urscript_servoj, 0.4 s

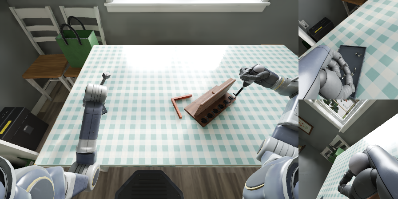R joints 58 55 -21 43 105 -97 5, 535 -408 228, 0 100 -4, 100 0 -1, 0, tips 16 22 124, 21 27 114, 6 42 76, -10 38 75, -22 36 73. L joints 15 19 -21 105 -23 -100 74, 494 264 49, 22 -14 -96, -34 -94 6, 0, tips 18 -39 106, 19 -52 108, 6 -44 66, -10 -42 59, -22 -40 54. Torso joints 504. Base. Head 0 53. Camera 108 -2 597, 60 0 -80, 0 -100 0
servoj([1.0096, 0.9535, -0.3610, 0.7513, 1.8386, -1.6848, 0.0825]) # right
rq_move(255) # right
set_thumb([0.016, 0.022, 0.124]) # right
set_index([0.021, 0.027, 0.114]) # right
set_middle([0.006, 0.042, 0.076]) # right
set_ring([-0.010, 0.038, 0.075]) # right
set_little([-0.022, 0.036, 0.073]) # right
servoj([0.2571, 0.3256, -0.3720, 1.8378, -0.4066, -1.7507, 1.2859]) # left
rq_move(255) # left
set_thumb([0.018, -0.039, 0.106]) # left
set_index([0.019, -0.052, 0.108]) # left
set_middle([0.006, -0.044, 0.066]) # left
set_ring([-0.010, -0.042, 0.059]) # left
set_little([-0.022, -0.040, 0.054]) # left
set_torso([0.504])
set_base([0.000, 0.000, 0.0000])
set_head([0.0002, 0.9252])

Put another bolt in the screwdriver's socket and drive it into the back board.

servoj([1.1042, 0.7548, -0.4421, 1.3315, 1.6692, -1.4457, 0.6324]) # right
set_thumb([0.023, 0.047, 0.117]) # right
set_index([0.025, 0.010, 0.099]) # right
set_middle([0.006, 0.043, 0.073]) # right
set_ring([-0.010, 0.040, 0.066]) # right
set_little([-0.021, 0.039, 0.060]) # right
servoj([0.2057, 0.2448, -0.3668, 2.0268, -0.1964, -1.7281, 1.2562]) # left
set_thumb([0.019, -0.042, 0.105]) # left
set_index([0.019, -0.050, 0.107]) # left
set_middle([0.006, -0.044, 0.067]) # left
set_ring([-0.010, -0.041, 0.059]) # left
set_little([-0.021, -0.040, 0.053]) # left
